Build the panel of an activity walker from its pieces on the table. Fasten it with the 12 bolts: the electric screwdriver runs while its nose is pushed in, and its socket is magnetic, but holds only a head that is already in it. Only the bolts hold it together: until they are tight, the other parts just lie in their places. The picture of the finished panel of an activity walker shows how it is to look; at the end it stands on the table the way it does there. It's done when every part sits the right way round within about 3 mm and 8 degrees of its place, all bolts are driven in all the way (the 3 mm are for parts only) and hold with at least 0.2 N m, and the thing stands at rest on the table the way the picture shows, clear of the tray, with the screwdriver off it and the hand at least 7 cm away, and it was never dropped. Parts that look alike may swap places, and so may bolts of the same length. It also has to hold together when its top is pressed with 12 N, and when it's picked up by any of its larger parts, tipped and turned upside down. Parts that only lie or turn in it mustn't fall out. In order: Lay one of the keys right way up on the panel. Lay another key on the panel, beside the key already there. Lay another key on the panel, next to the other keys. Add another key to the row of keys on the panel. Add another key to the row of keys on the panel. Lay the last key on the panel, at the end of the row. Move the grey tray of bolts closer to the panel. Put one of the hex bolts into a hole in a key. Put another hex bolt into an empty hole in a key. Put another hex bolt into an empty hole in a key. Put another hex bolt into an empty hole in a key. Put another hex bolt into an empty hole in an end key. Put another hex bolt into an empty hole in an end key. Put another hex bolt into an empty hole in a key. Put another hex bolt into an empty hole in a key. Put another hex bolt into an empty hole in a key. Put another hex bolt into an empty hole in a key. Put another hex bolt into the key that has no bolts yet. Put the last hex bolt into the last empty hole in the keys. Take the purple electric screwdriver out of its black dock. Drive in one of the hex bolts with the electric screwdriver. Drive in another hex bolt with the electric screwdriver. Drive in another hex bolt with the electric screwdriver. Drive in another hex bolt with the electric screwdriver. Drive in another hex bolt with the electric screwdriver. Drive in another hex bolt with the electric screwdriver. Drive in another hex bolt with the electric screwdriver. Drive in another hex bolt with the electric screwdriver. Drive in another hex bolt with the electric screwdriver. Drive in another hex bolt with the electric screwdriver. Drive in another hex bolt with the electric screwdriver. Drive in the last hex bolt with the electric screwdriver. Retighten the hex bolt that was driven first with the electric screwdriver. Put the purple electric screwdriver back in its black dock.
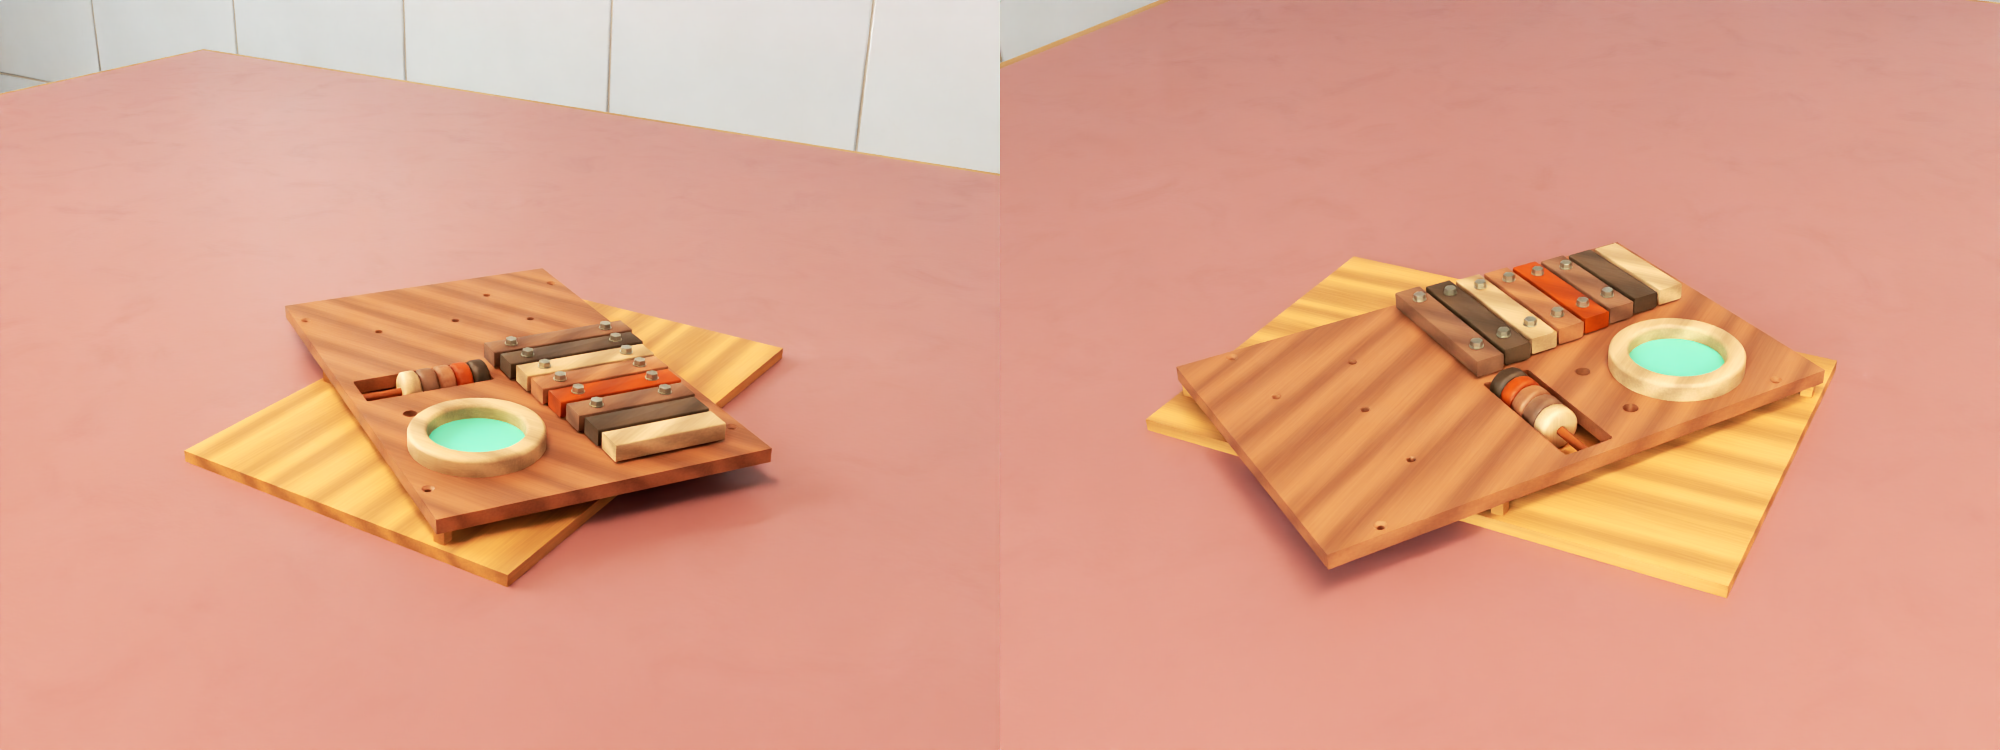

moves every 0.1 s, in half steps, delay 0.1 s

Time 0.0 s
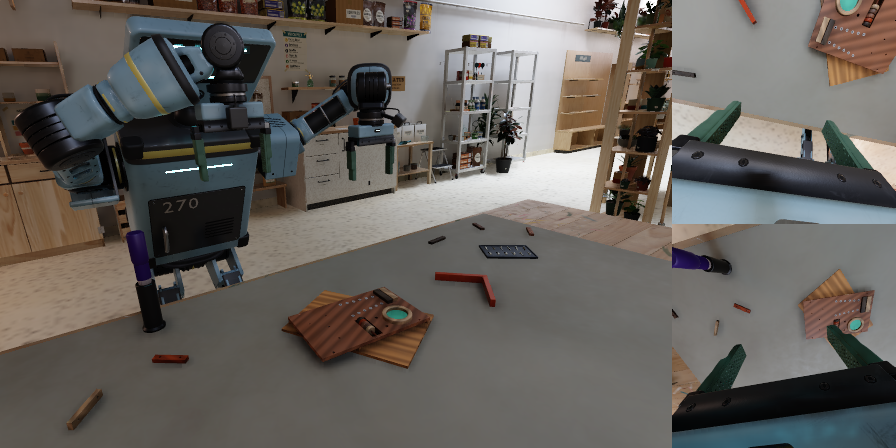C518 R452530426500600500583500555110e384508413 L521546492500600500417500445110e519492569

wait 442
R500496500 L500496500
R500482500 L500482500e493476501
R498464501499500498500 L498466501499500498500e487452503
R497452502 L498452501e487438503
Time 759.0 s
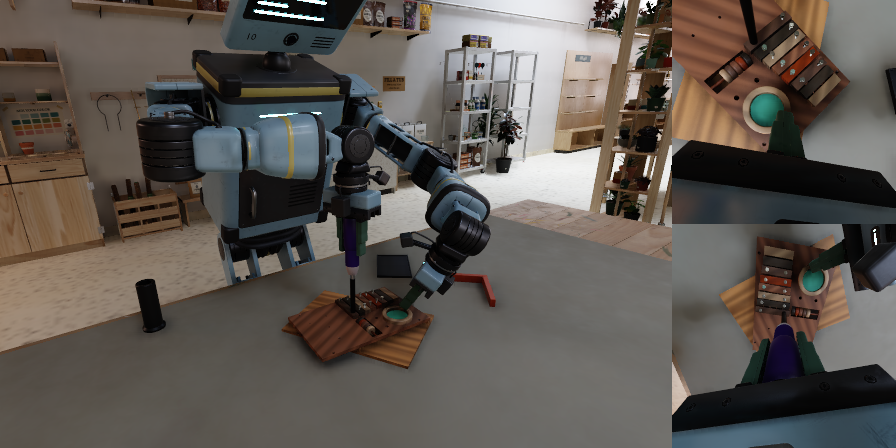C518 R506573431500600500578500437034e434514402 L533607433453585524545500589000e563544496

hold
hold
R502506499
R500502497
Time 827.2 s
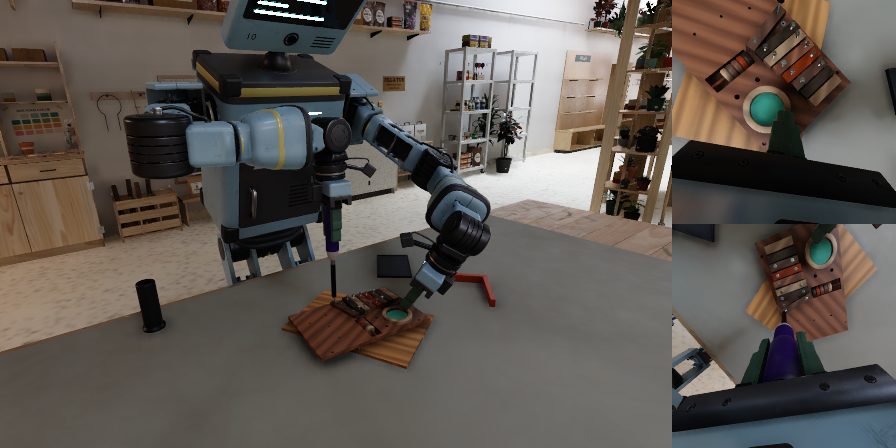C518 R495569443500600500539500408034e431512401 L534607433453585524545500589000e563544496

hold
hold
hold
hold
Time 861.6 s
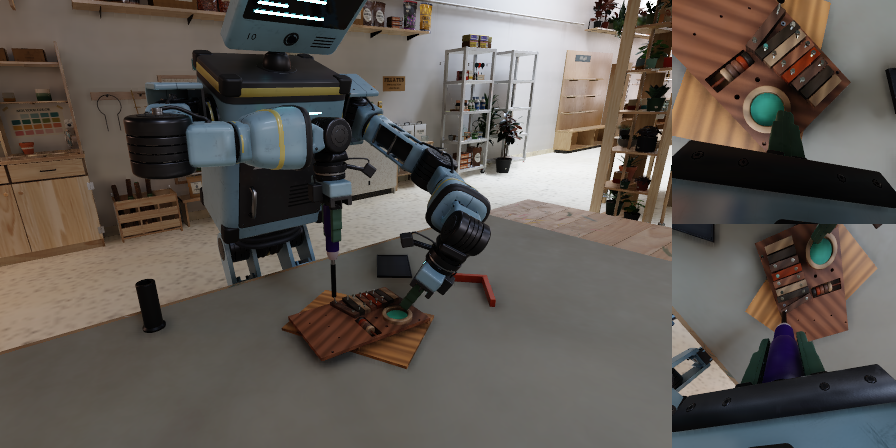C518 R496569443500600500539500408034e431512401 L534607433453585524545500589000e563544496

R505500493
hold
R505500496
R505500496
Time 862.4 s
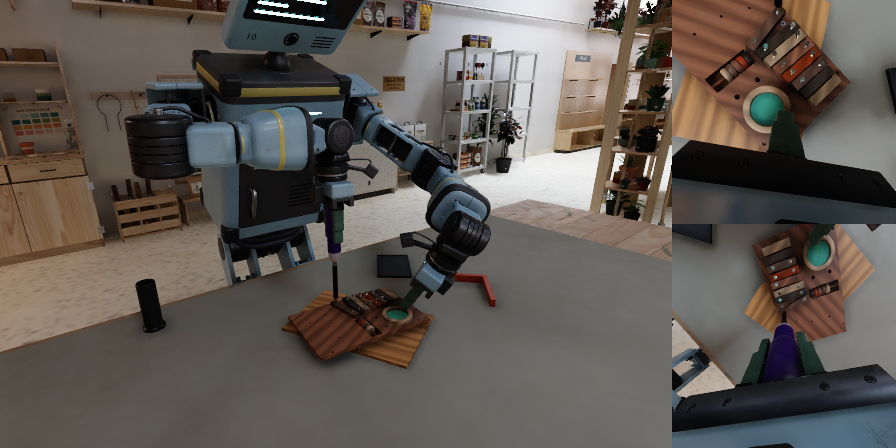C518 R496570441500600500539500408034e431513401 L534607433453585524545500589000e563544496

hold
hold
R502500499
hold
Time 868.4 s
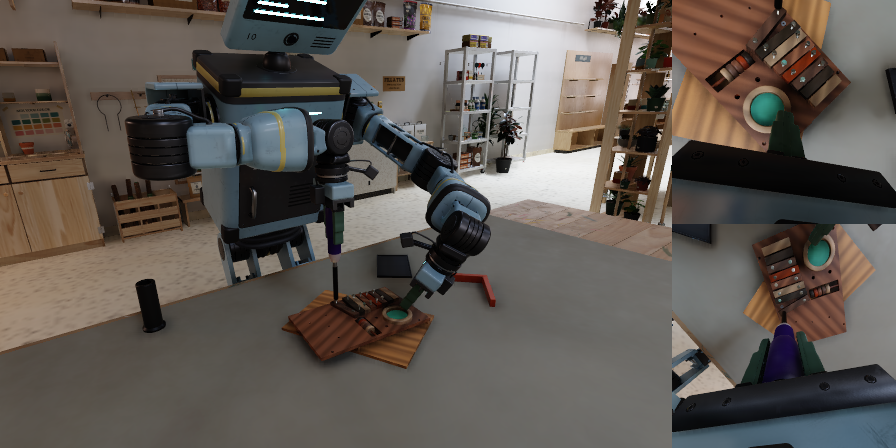C518 R497570441500600500539500408034e431513401 L534607433453585524545500589000e563544496

hold
hold
hold
hold
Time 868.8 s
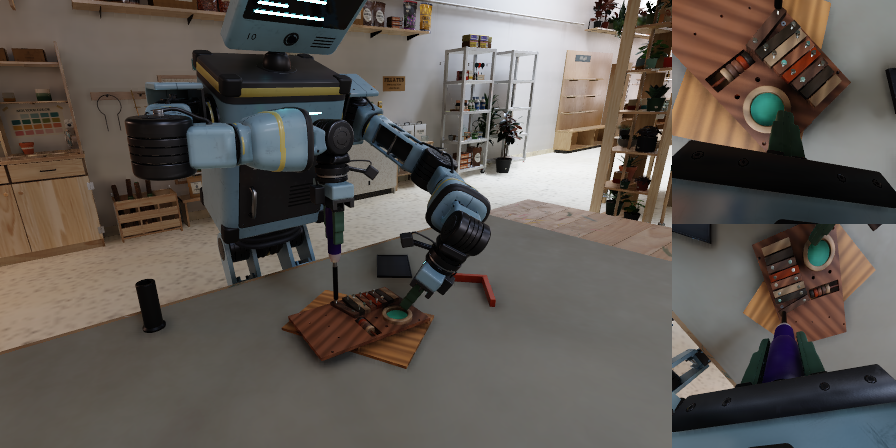C518 R497570441500600500539500408034e431513401 L534607433453585524545500589000e563544496

hold
hold
hold
hold
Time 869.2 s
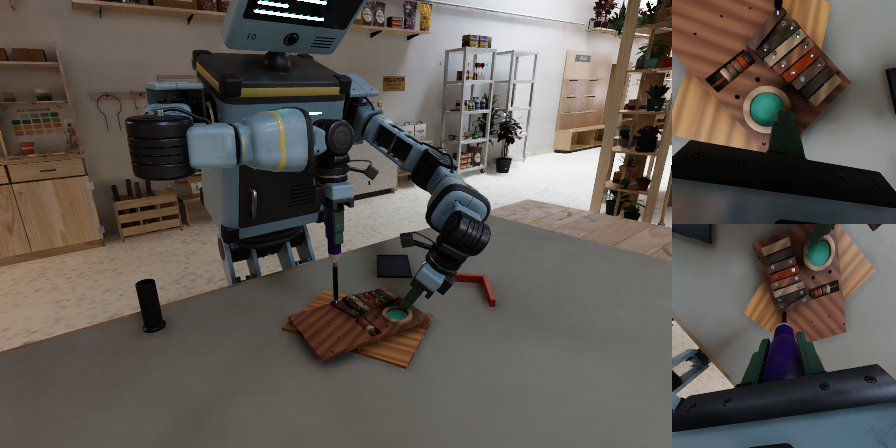C518 R497570441500600500539500408034e431513401 L534607433453585524545500589000e563544496

hold
hold
hold
hold
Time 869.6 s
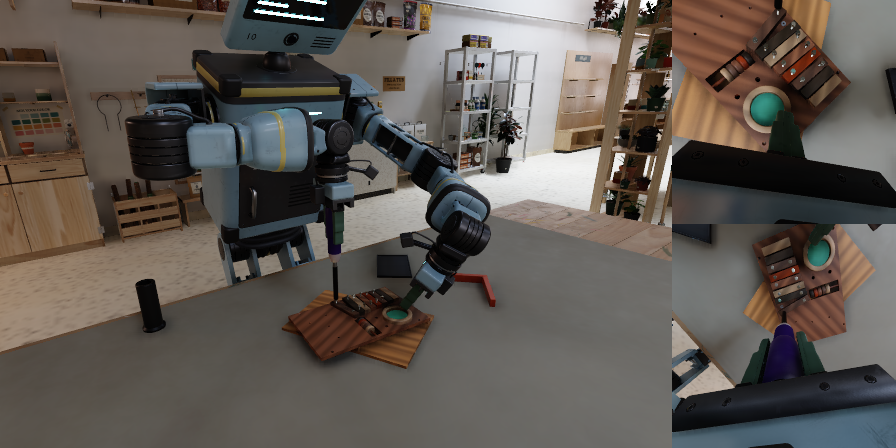C518 R497570441500600500539500408034e431513401 L534607433453585524545500589000e563544496

hold
hold
hold
hold
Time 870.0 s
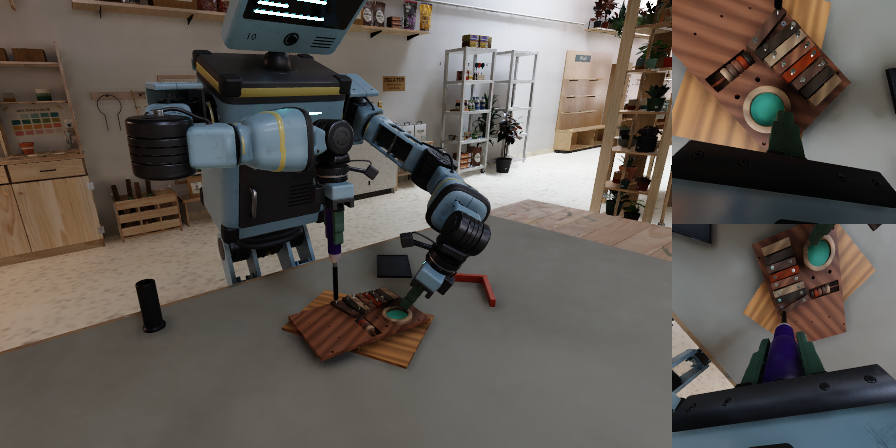C518 R497570441500600500539500408034e431513401 L534607433453585524545500589000e563544496

hold
hold
hold
hold
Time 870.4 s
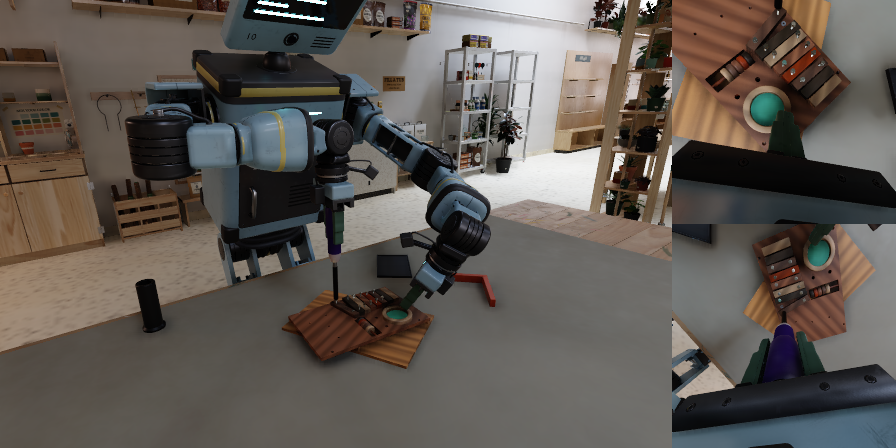C518 R497570441500600500539500408034e431513401 L534607433453585524545500589000e563544496

hold
hold
hold
hold
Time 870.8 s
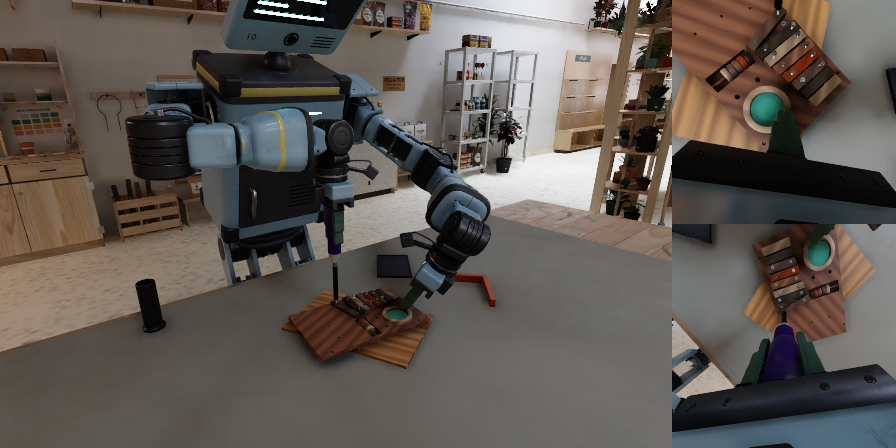C518 R497570441500600500539500408034e431513401 L534607433453585524545500589000e563544496

hold
hold
hold
hold
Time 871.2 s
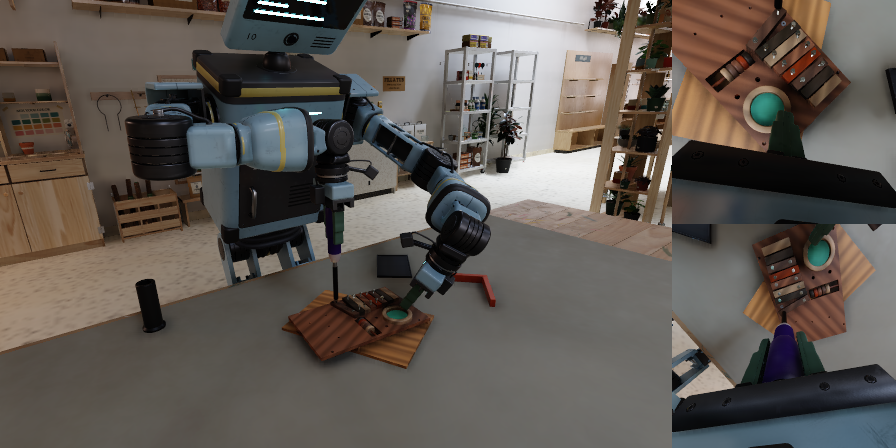C518 R497570441500600500539500408034e431513401 L534607433453585524545500589000e563544496

hold
hold
hold
hold
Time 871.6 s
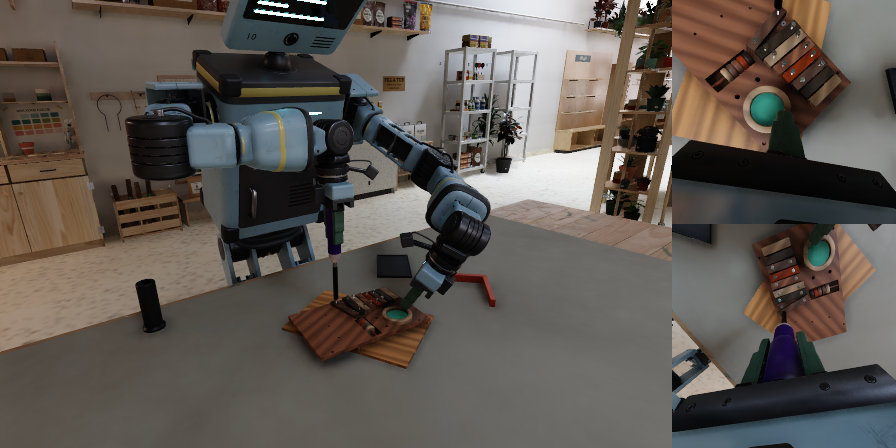C518 R497570441500600500539500408034e431513401 L534607433453585524545500589000e563544496

hold
R503500500
hold
R503500500
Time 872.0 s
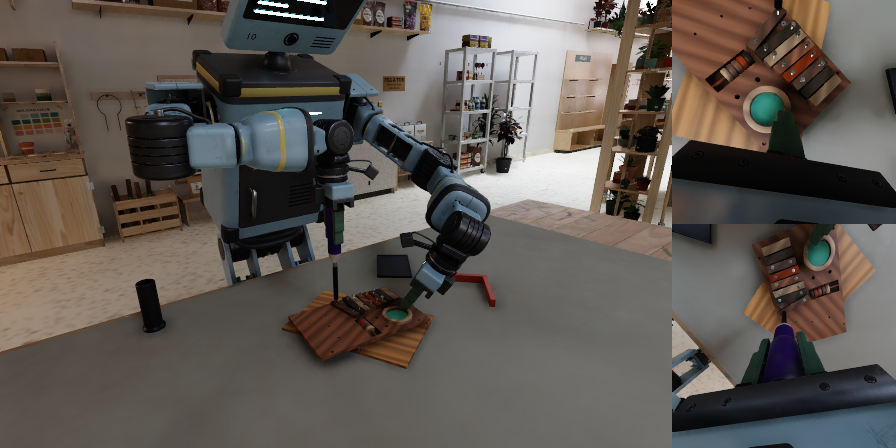C518 R497570441500600500539500408034e431513401 L534607433453585524545500589000e563544496

R503498500
R504498502
hold
R503500500
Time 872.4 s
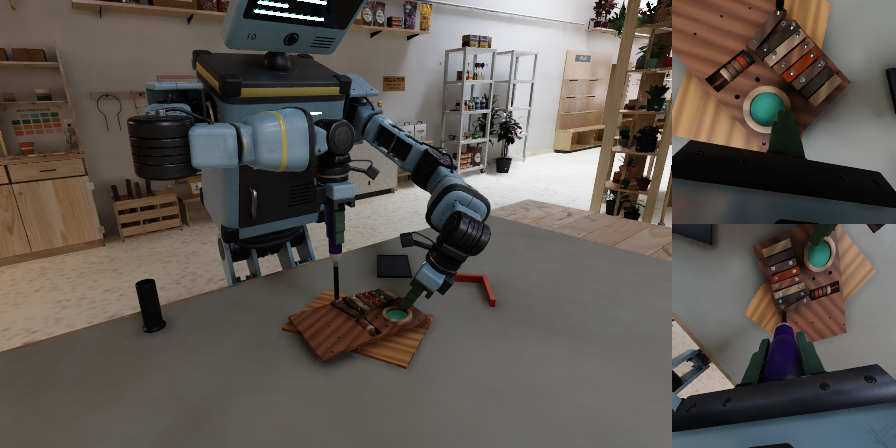C518 R497570442500600500539500408034e432513401 L534607433453585524545500589000e563544496

R503500500
R504500502
hold
hold
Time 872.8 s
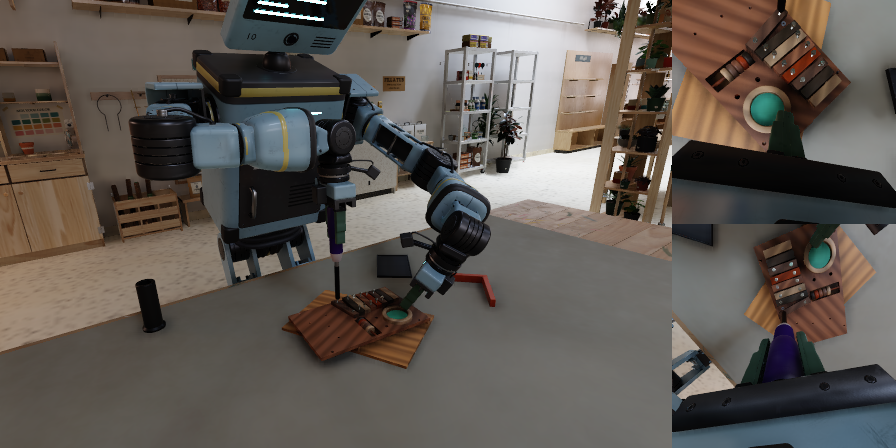C518 R498570442500600500539500408034e433513402 L534607433453585524545500589000e563544496

hold
hold
hold
hold
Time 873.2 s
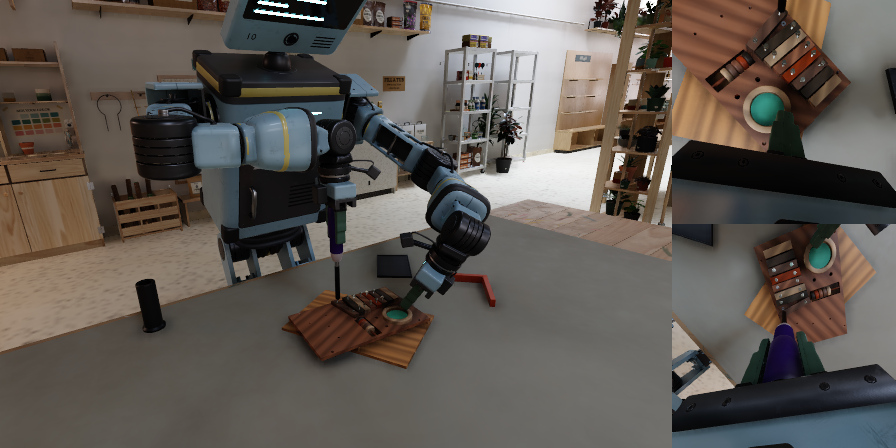C518 R498570442500600500539500408034e433513401 L534607433453585524545500589000e563544496

hold
hold
hold
hold
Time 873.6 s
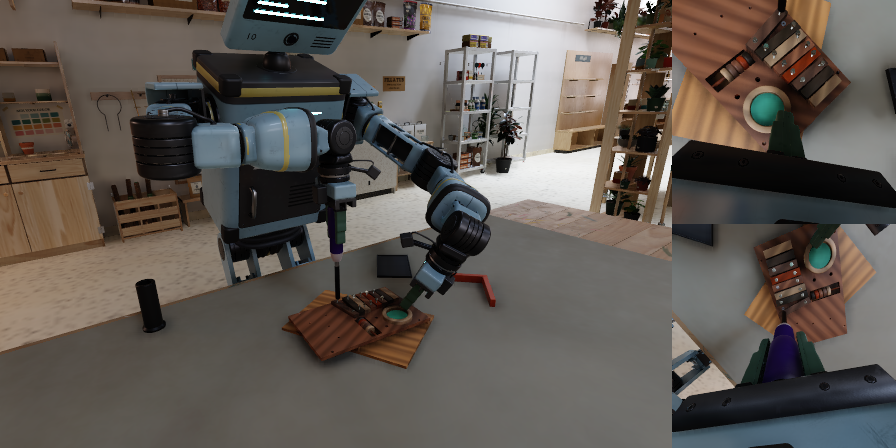C518 R498570442500600500539500408034e433513401 L534607433453585524545500589000e563544496

hold
hold
hold
hold
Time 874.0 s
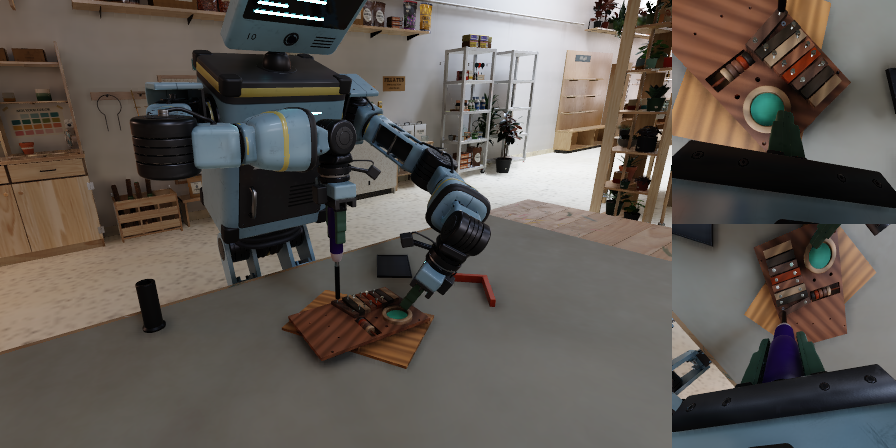C518 R498570442500600500539500408034e433513401 L534607433453585524545500589000e563544496

hold
hold
hold
hold
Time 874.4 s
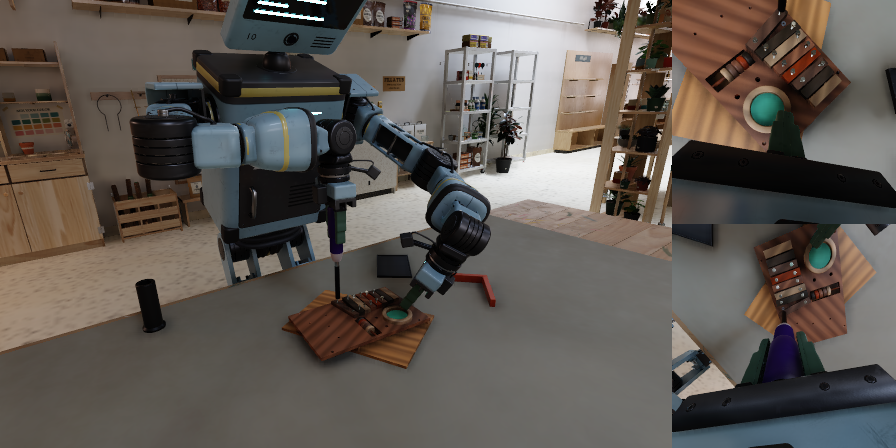C518 R498570442500600500539500408034e433513401 L534607433453585524545500589000e563544496

hold
hold
hold
hold
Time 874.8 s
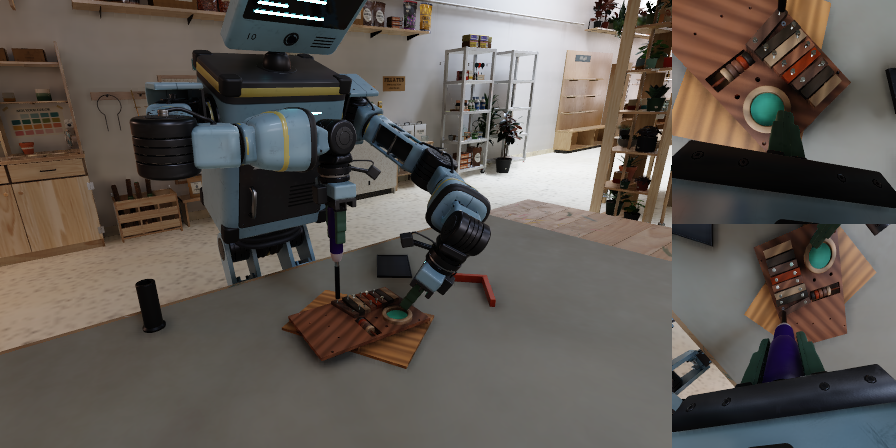C518 R498570442500600500539500408034e433513401 L534607433453585524545500589000e563544496

hold
hold
hold
hold
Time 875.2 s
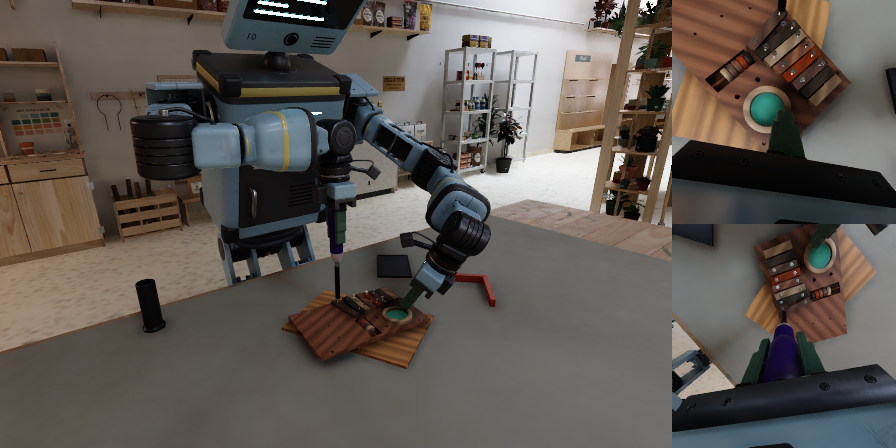C518 R498570442500600500539500408034e433513401 L534607433453585524545500589000e563544496

hold
hold
hold
hold
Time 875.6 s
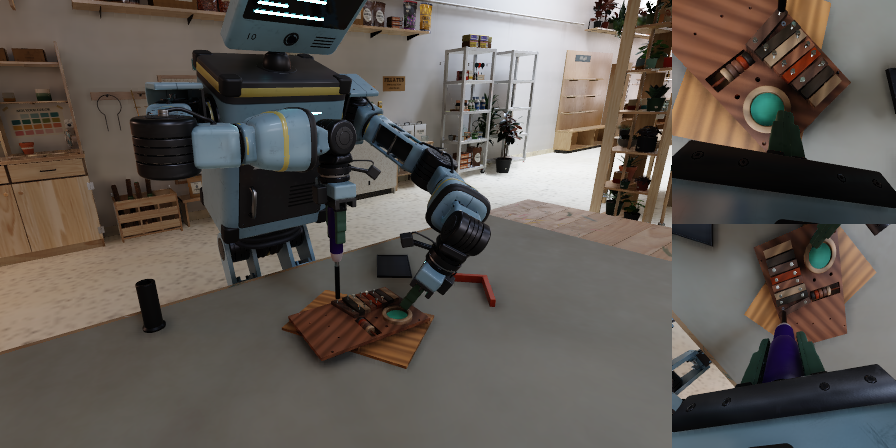C518 R498570442500600500539500408034e433513401 L534607433453585524545500589000e563544496

hold
hold
hold
hold
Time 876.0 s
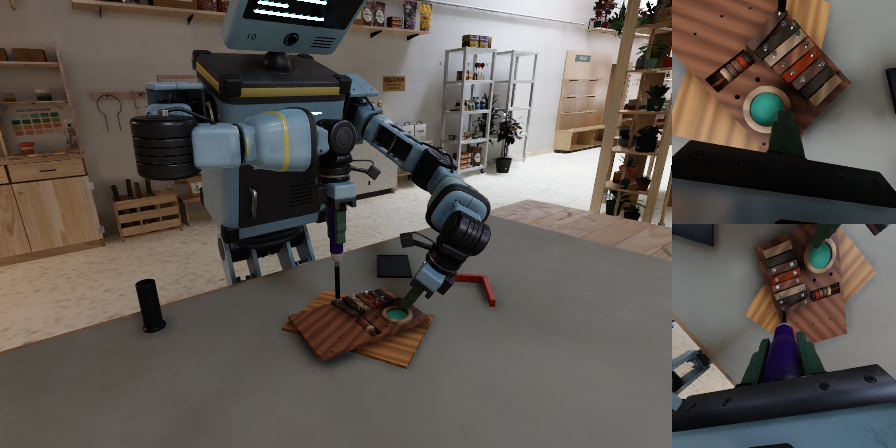C518 R498570442500600500539500408034e433513401 L534607433453585524545500589000e563544496

hold
hold
hold
hold
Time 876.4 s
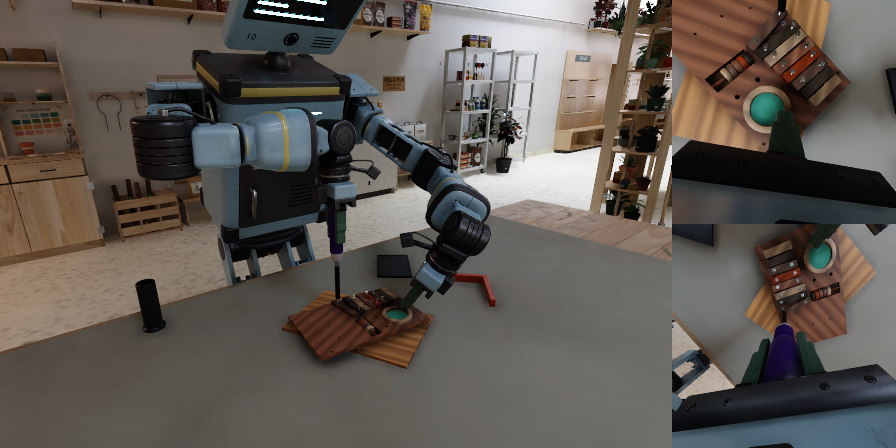C518 R498570442500600500539500408034e433513401 L534607433453585524545500589000e563544496

hold
hold
hold
hold
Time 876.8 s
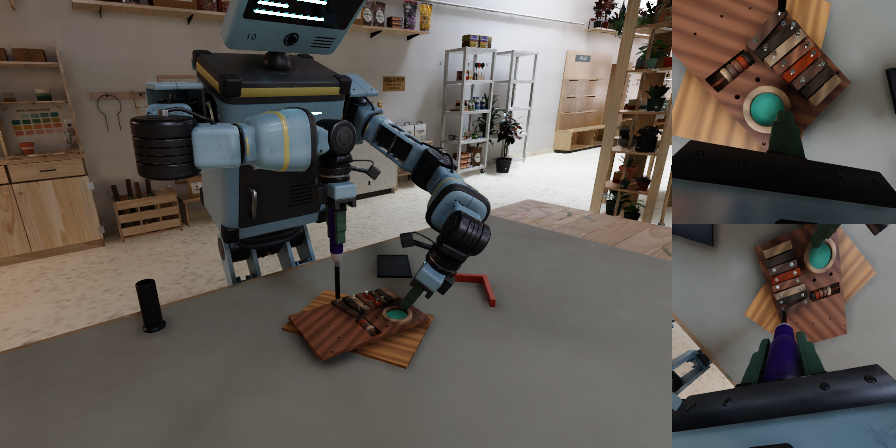C518 R498570442500600500539500408034e433513401 L534607433453585524545500589000e563544496

hold
hold
hold
hold
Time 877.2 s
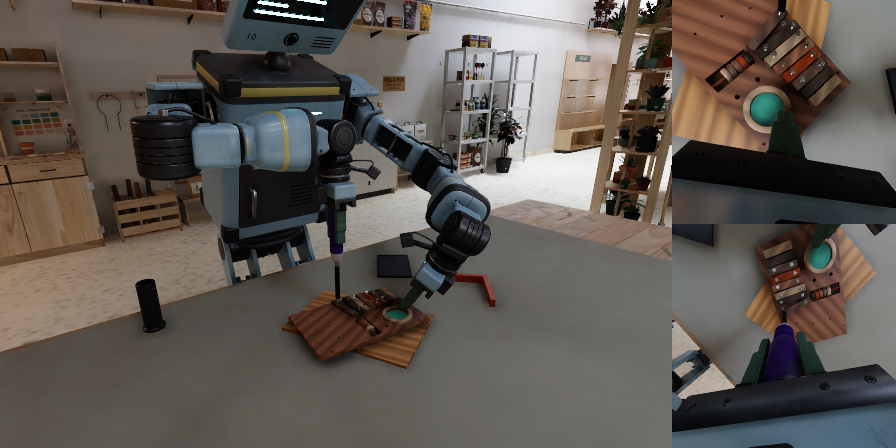C518 R498570442500600500539500408034e433513401 L534607433453585524545500589000e563544496

hold
hold
hold
hold
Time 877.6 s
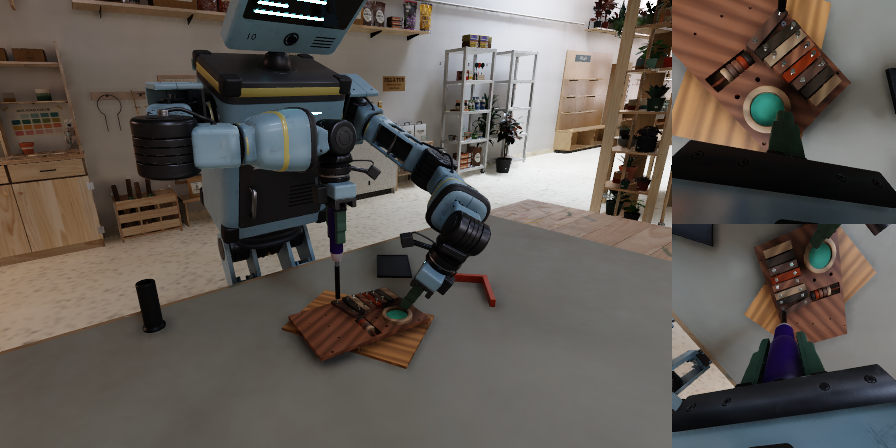C518 R498570442500600500539500408034e433513401 L534607433453585524545500589000e563544496

hold
hold
hold
hold
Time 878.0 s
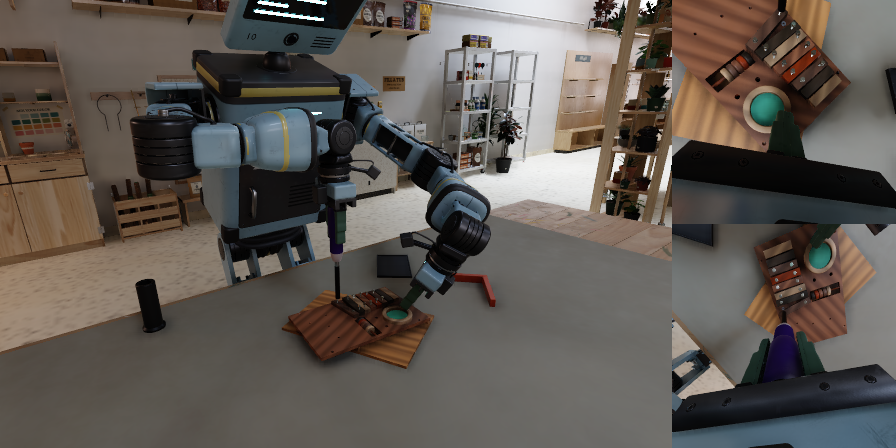C518 R498570442500600500539500408034e433513401 L534607433453585524545500589000e563544496

hold
hold
hold
hold
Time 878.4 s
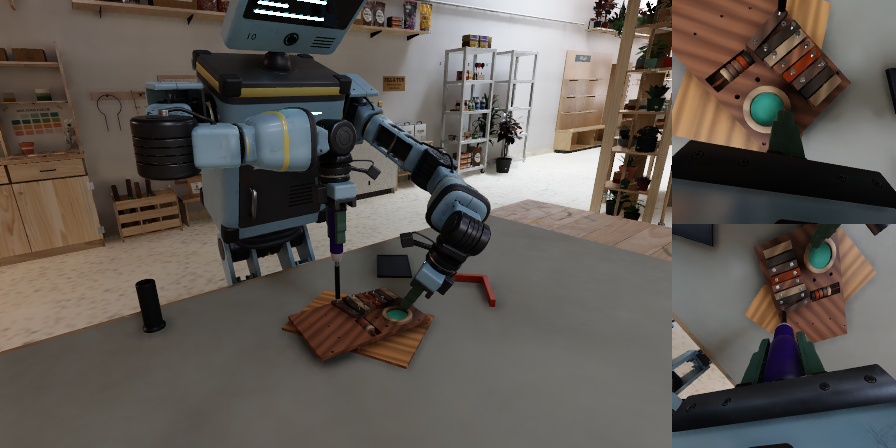C518 R498570442500600500539500408034e433513401 L534607433453585524545500589000e563544496

hold
hold
hold
hold
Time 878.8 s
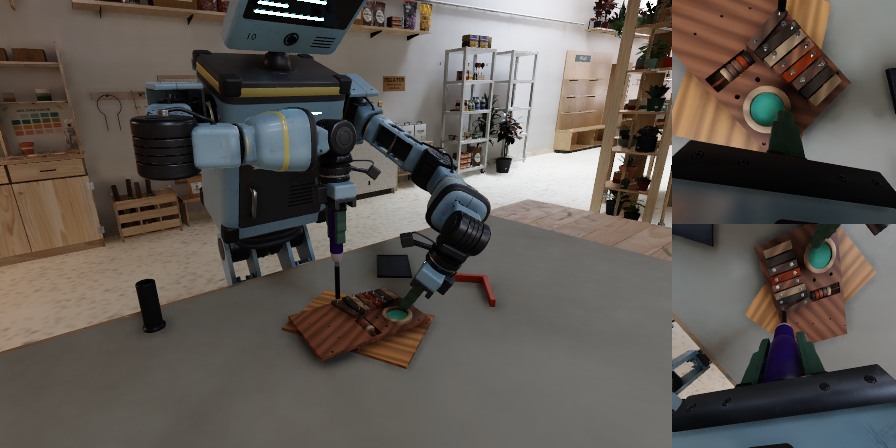C518 R498570442500600500539500408034e433513401 L534607433453585524545500589000e563544496

hold
hold
hold
hold
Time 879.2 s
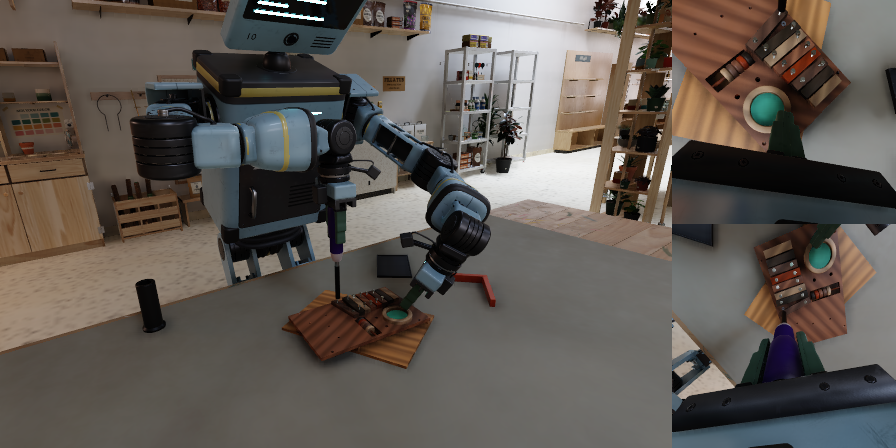C518 R498570442500600500539500408034e433513401 L534607433453585524545500589000e563544496

hold
hold
hold
hold
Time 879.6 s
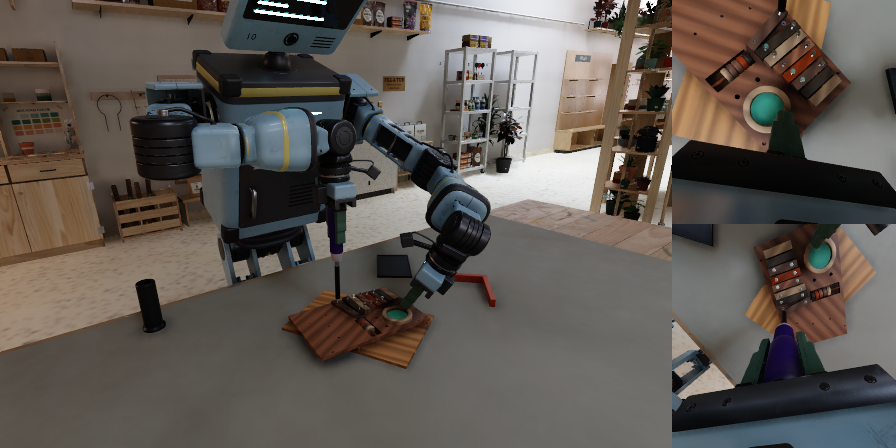C518 R498570442500600500539500408034e433513401 L534607433453585524545500589000e563544496

hold
hold
hold
hold
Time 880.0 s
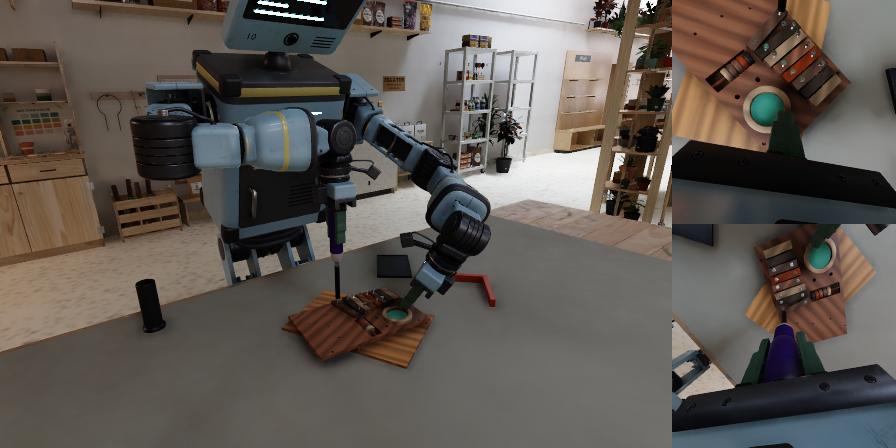C518 R498570442500600500539500408034e433513401 L534607433453585524545500589000e563544496

hold
hold
hold
hold
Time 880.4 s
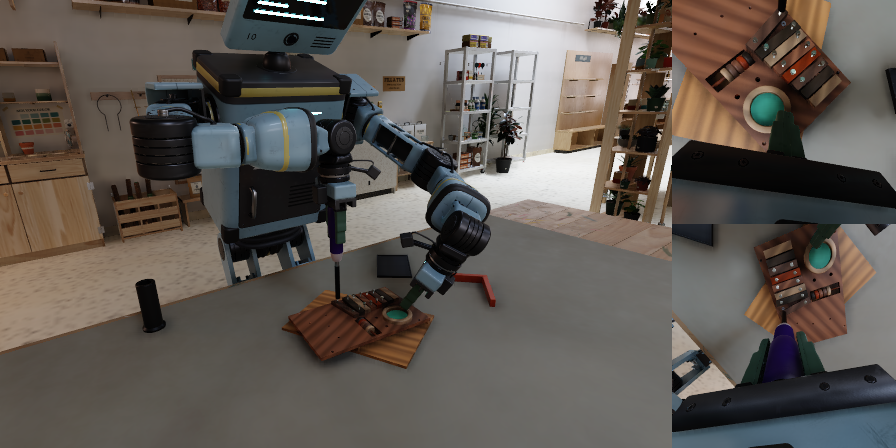C518 R498570442500600500539500408034e433513401 L534607433453585524545500589000e563544496

hold
hold
hold
hold
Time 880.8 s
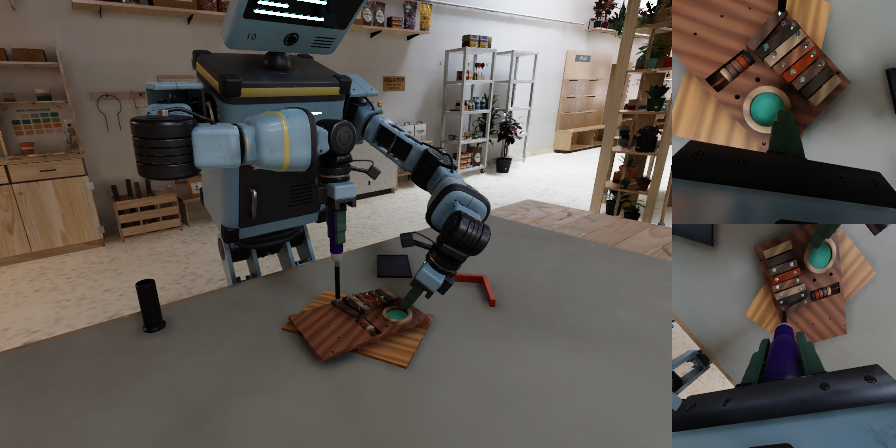C518 R498570442500600500539500408034e433513401 L534607433453585524545500589000e563544496

hold
hold
hold
hold
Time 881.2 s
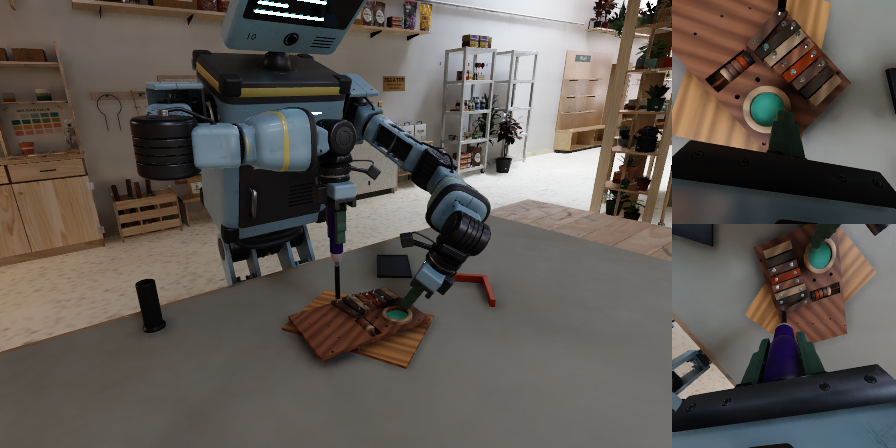C518 R498570442500600500539500408034e433513401 L534607433453585524545500589000e563544496

hold
hold
hold
hold
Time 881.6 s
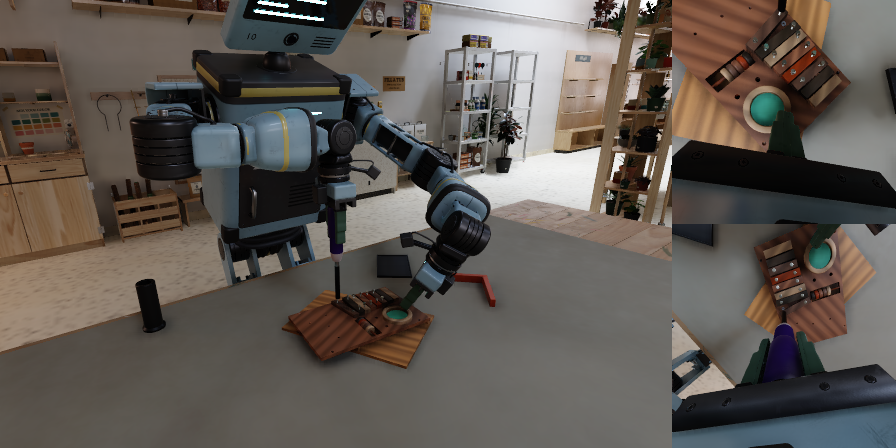C518 R498570442500600500539500408034e433513401 L534607433453585524545500589000e563544496

hold
hold
hold
hold
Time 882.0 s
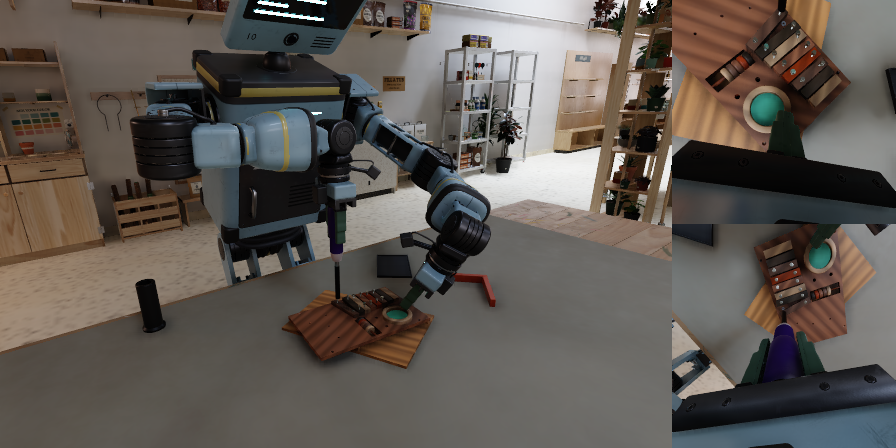C518 R498570442500600500539500408034e433513401 L534607433453585524545500589000e563544496

hold
hold
hold
hold
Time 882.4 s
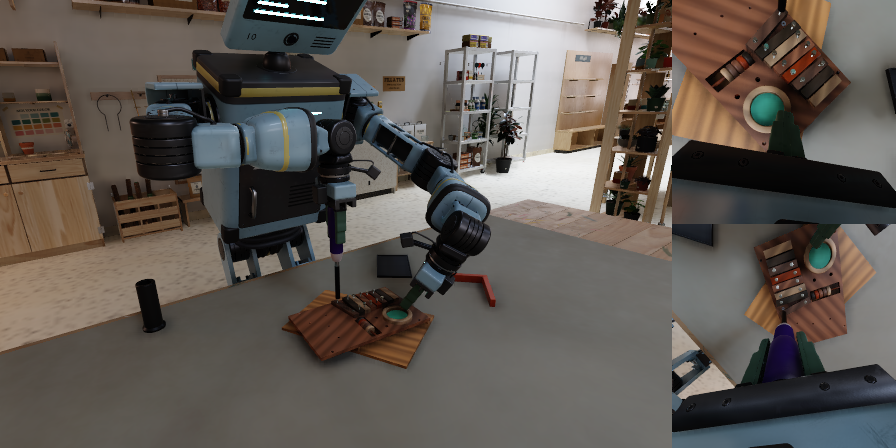C518 R498570442500600500539500408034e433513401 L534607433453585524545500589000e563544496

hold
hold
hold
hold
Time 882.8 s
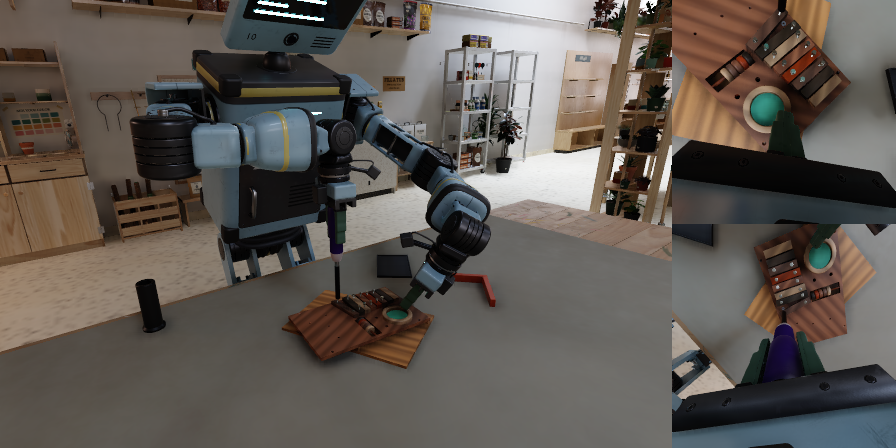C518 R498570442500600500539500408034e433513401 L534607433453585524545500589000e563544496

hold
hold
hold
hold
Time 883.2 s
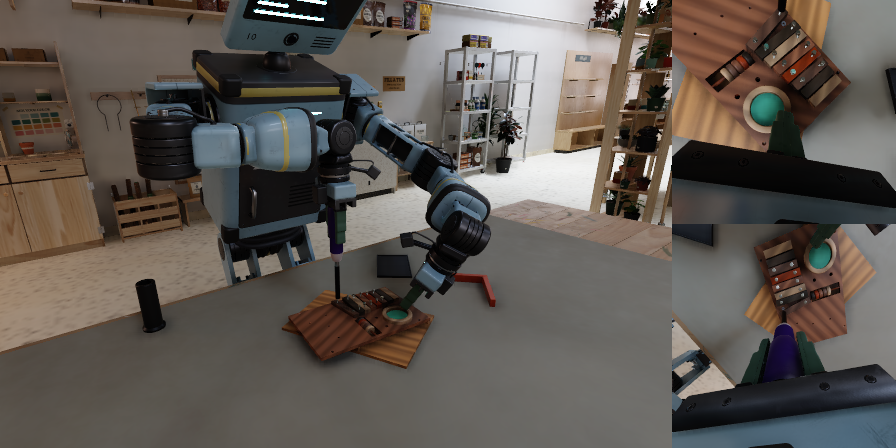C518 R498570442500600500539500408034e433513401 L534607433453585524545500589000e563544496

hold
hold
hold
hold
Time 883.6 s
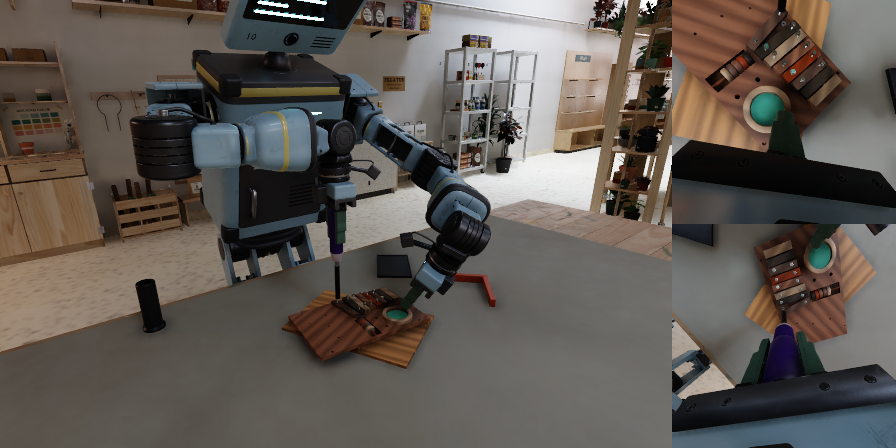C518 R498570442500600500539500408034e433513401 L534607433453585524545500589000e563544496

hold
hold
hold
hold
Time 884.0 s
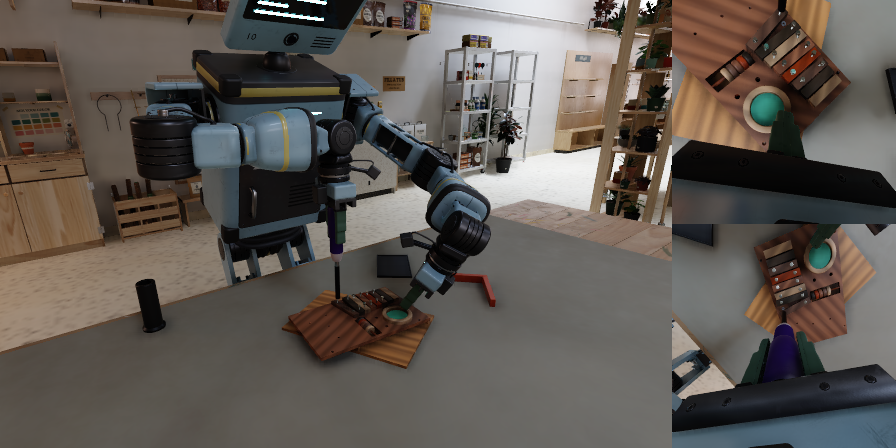C518 R498570442500600500539500408034e433513401 L534607433453585524545500589000e563544496

hold
hold
hold
hold
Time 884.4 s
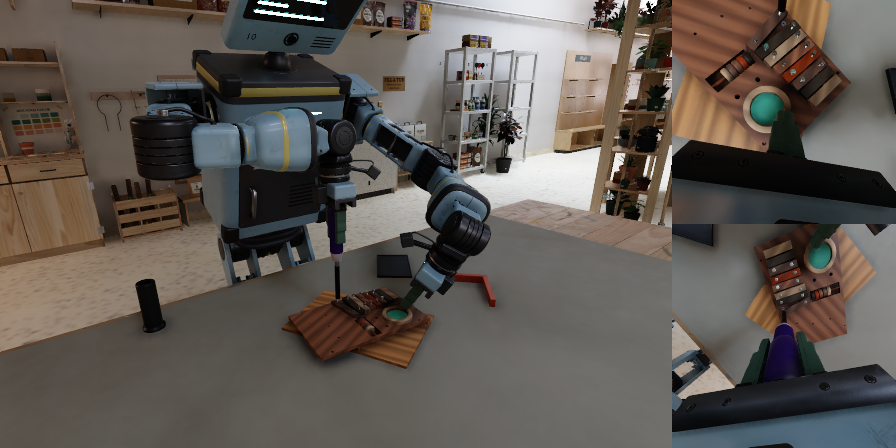C518 R498570442500600500539500408034e433513401 L534607433453585524545500589000e563544496

hold
hold
hold
hold
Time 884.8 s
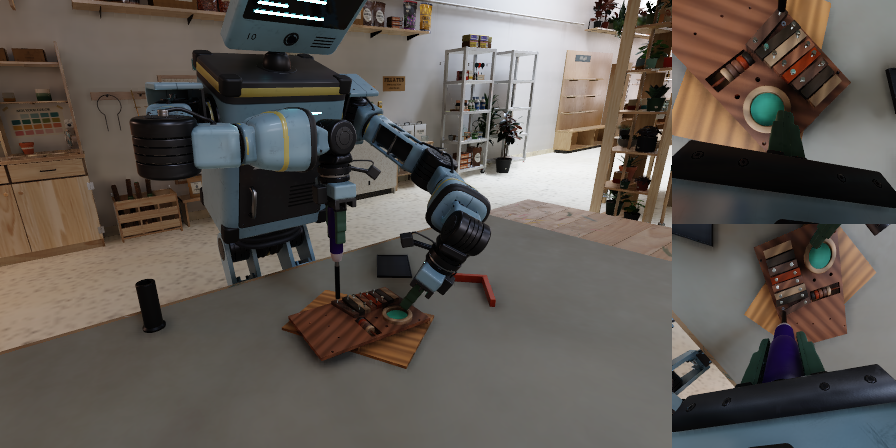C518 R498570442500600500539500408034e433513401 L534607433453585524545500589000e563544496

hold
hold
hold
hold
